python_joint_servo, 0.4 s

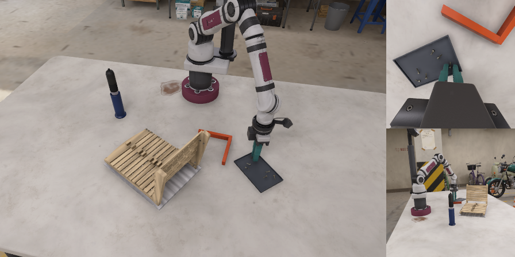R joints -38 49 95 -11 42 103, 343 267 15, 0 -1 -100, -97 -25 1, 11. Camera 993 191 765, -69 -16 -70, -22 98 -1
arm.servo_j([-0.665, 0.850, 1.656, -0.190, 0.739, 1.792])
arm.gripper.move(0.011)

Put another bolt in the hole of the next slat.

arm.servo_j([-0.671, 0.847, 1.651, -0.193, 0.747, 1.796])
